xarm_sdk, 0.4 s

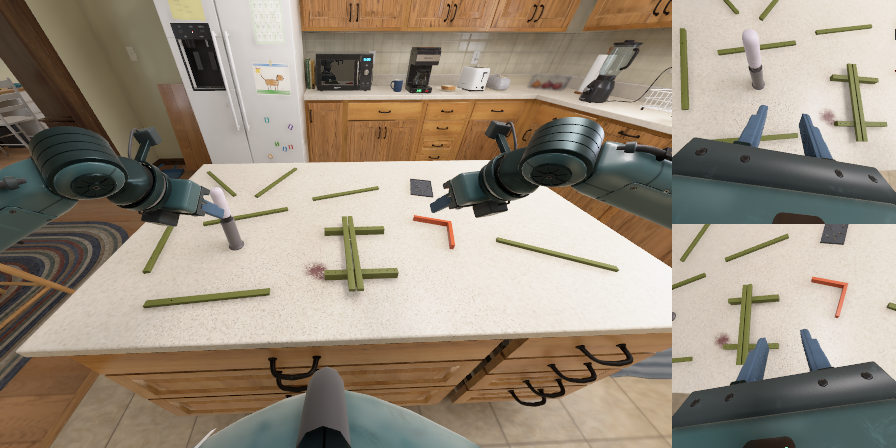R 491 -248 264, 63 11 -77, 18 -98 0, 45. L 491 247 260, 64 -11 -76, -17 -99 0, 45. Base. Head -2 39. Camera 115 -2 523, 78 -3 -63, -4 -100 0
right.set_servo_cartesian([491.1, -248.2, 263.6, 179.7, -39.9, 10.3])
right.set_gripper_position(351)
left.set_servo_cartesian([491.4, 247.0, 259.7, -179.7, -40.1, -10.0])
left.set_gripper_position(348)
base.move(0.0, 0.0, 0.0)
head.move(-2.1, 38.9)

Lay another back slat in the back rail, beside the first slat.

right.set_servo_cartesian([491.3, -248.9, 263.2, 179.8, -39.9, 10.3])
left.set_servo_cartesian([491.6, 246.3, 259.6, -179.6, -40.1, -10.1])
base.move(0.6, 16.3, 0.0)
